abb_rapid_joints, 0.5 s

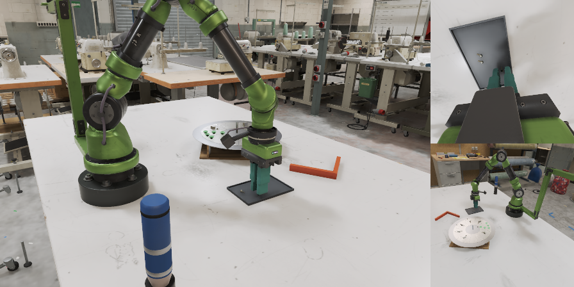R joints 27 27 -11 118 -4 41 -52, 294 -223 28, 0 -2 -100, -3 -100 2, 13. Camera -172 -743 401, 51 79 -35, 84 -54 1
MoveAbsJ [27.5,26.9,-10.6,117.8,-3.5,40.7,-51.9], vmax, fine, tool0;
g_MoveTo 13.1;

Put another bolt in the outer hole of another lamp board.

MoveAbsJ [17.7,18.2,-17.7,127.2,-7.8,24.4,-36.1], vmax, fine, tool0;
